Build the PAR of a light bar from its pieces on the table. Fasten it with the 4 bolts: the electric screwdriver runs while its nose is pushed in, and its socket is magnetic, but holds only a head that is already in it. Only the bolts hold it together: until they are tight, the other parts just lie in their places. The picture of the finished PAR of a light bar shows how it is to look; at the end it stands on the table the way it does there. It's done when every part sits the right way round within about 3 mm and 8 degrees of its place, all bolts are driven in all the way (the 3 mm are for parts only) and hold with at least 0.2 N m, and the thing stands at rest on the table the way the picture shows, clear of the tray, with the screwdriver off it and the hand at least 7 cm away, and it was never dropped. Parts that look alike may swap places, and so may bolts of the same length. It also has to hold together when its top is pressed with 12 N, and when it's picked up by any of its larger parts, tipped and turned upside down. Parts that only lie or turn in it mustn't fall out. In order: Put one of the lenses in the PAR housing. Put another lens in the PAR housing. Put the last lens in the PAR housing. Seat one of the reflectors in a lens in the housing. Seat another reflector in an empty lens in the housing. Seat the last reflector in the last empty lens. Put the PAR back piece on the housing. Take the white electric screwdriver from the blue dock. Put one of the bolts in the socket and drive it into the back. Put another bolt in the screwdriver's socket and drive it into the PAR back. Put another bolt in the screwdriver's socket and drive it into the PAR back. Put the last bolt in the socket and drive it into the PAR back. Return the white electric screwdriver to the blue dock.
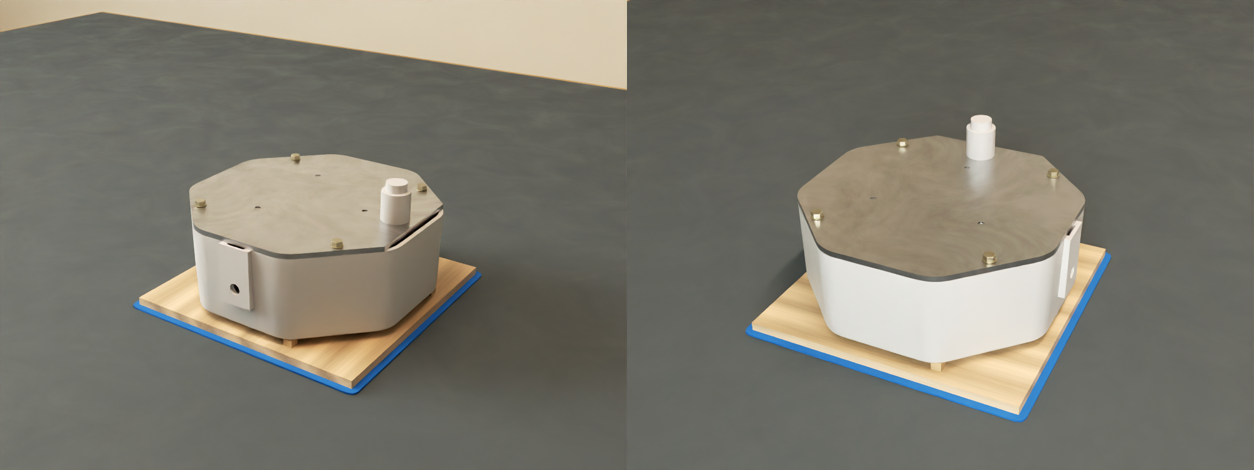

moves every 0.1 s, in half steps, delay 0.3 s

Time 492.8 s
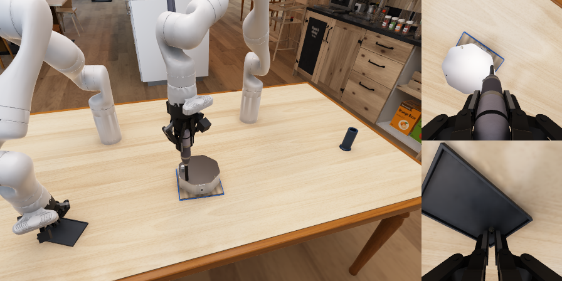C537 R386664362486596525413500450002e402529393 L485616397500600500429501430032e529515458

R500500500500500500494 L500498500
hold
hold
hold
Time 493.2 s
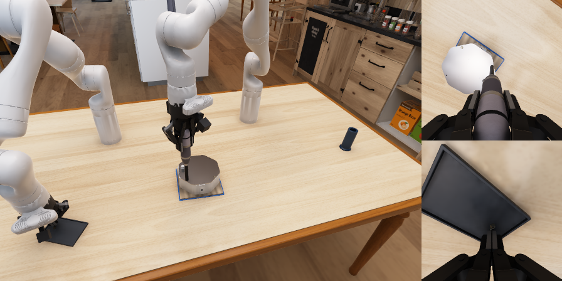C537 R385664362486596525413500450000e402528393 L485616397500600500429501430032e529515458

hold
hold
hold
hold
hold
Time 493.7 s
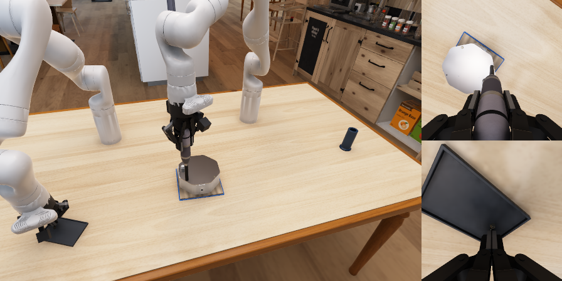C537 R385663362486596525413500451000e402528393 L485616397500600501429501430032e529515458

hold
hold
hold
hold
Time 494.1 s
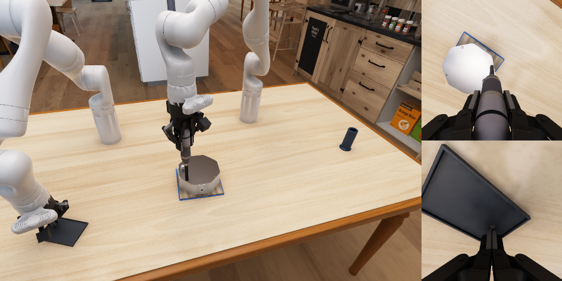C537 R385663362486596525413500450000e402528393 L485616397500600501429501430032e529515458

hold
hold
hold
hold
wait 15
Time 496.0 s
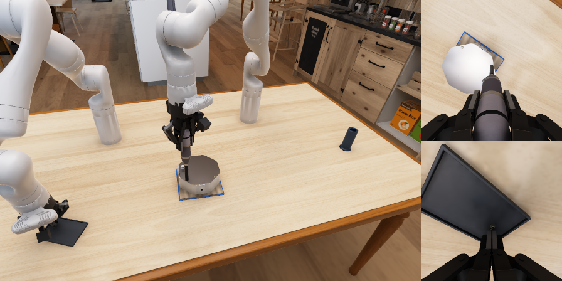C537 R385663362486596525413500450000e402528393 L485616397500600500429501430032e529515458

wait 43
R500498500
R501488498498502499500
R502474494496508500514
R504466495487520499509
